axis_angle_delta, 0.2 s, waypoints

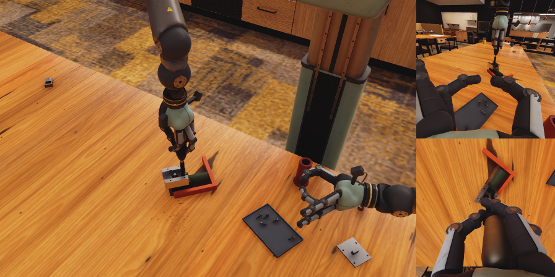R 532 -229 948, -2 -5 -100, 6 100 -5, 26, tips 0 -6 144, 23 1 146, 0 37 145, -23 0 146. L 484 115 947, 35 -94 0, -94 -35 0, 15, tips 0 17 129, 23 -103 129, 0 -15 131, -23 -102 130. Base. Camera 1122 255 1679, -61 -39 -69, -54 84 0

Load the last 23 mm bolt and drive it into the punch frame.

right position: -0.1 0.1 -0.3; rotation: 0.56 -0.81 0.14 0.1; gripper: 1.1; thumb: 0.0 1.9 -1.1; index: 0.0 -0.2 -0.1; middle: 0.0 -2.5 -0.6; ring: 0.0 0.0 0.1
left position: 0.0 0.0 -0.1; gripper: 1.5; thumb: 0.0 0.0 0.0; index: 0.0 0.1 0.1; middle: 0.0 0.0 0.0; ring: 0.0 -0.1 0.0
base: 0.0 0.0 0.0
